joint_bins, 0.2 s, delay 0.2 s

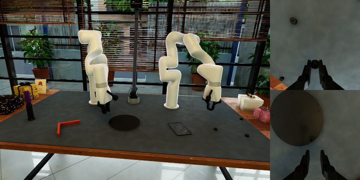R joints 53 -1 -28 141 10 37 -49, 430 -138 107, 1 12 -99, 92 -40 -4, 28. L joints -24 -18 -23 156 -11 40 -72, 285 565 106, 1 1 -100, -55 -83 -1, 20. Camera 1378 136 528, -95 -9 -29, -10 100 2

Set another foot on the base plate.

122 112 114 119 139 150 87 71 136 116 152 137 139 132 179 0
